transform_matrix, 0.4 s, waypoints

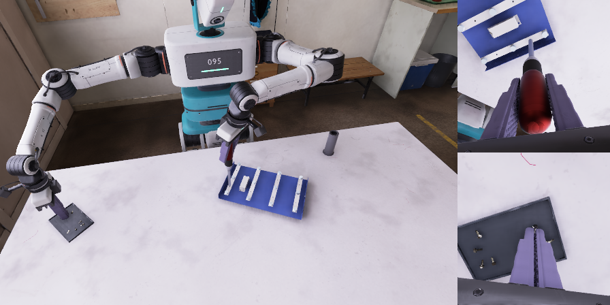R 398 -622 15, 0 0 -100, -96 -29 0, 2. L 397 -6 197, -19 -19 -96, 71 -70 0, 35. Base. Camera 1037 -87 801, -73 10 -68, 17 98 -4
right matrix: 0.293 -0.956 0.000 0.398 -0.956 -0.293 0.002 -0.622 -0.002 0.000 -1.000 0.015; gripper: 0.002
left matrix: 0.674 0.714 -0.188 0.397 0.689 -0.700 -0.190 -0.006 -0.267 -0.002 -0.964 0.197; gripper: 0.035
base: 0.000 0.000 0.000

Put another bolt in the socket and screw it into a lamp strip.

right matrix: 0.296 -0.955 0.002 0.399 -0.955 -0.296 0.003 -0.617 -0.002 -0.003 -1.000 0.035; gripper: 0.000
left matrix: 0.675 0.714 -0.187 0.397 0.688 -0.701 -0.191 -0.006 -0.267 0.001 -0.964 0.197; gripper: 0.025
